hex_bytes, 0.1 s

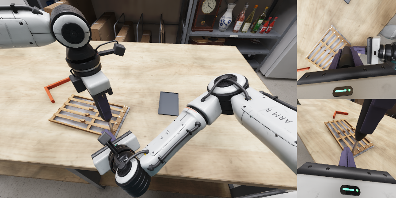R -165 466 241, -51 54 67, 79 0 61, 1. L -145 350 264, 0 100 0, 61 0 -79, 36. Base. Camera 503, 0 74 67, 100 0 0

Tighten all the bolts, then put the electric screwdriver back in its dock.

800800800800800800F52800800800800800800CB2800800800
